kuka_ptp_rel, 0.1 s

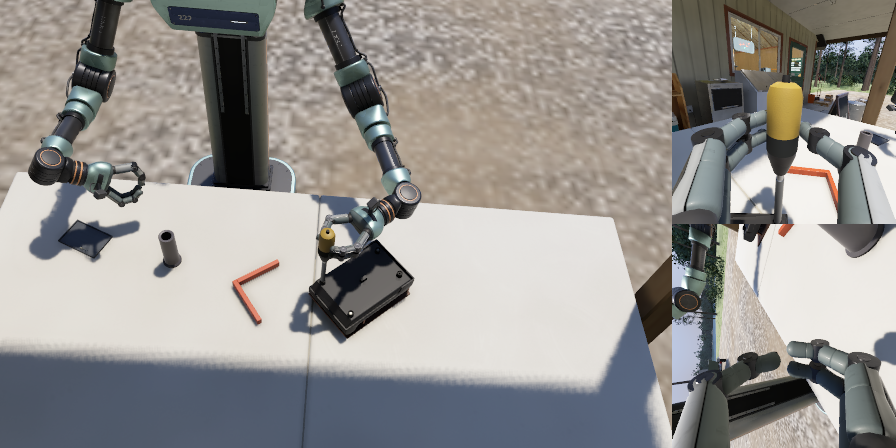R joints 20 16 77 76 -109 69, 470 -155 877, -22 84 -50, 41 -39 -82, 6, tips 0 -12 130, 12 11 130, -12 10 131. L joints 31 29 49 121 -69 -7, 684 326 995, 64 -77 6, -77 -64 1, 30, tips 0 23 144, 12 -24 146, -12 -24 146. Torso joints 718. Base. Camera 1479 285 2164, -59 4 -81, -3 100 7

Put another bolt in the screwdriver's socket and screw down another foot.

R: GRIP(6.0)
L: PTP_REL {A1 0.06, A2 -0.06, A3 -0.25, A4 0.01, A5 -0.09, A6 -0.19}
L: GRIP(15.1)
